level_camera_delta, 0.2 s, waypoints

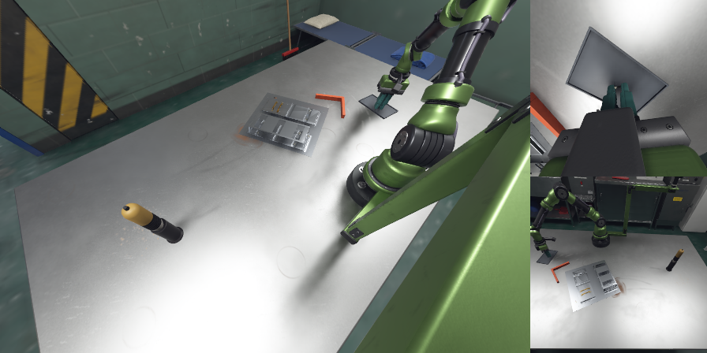R 521 515 698, 0 100 0, 97 0 -23, 11. Camera 531, 0 85 52, 100 0 0

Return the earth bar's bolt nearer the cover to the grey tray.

R499502499500500500515
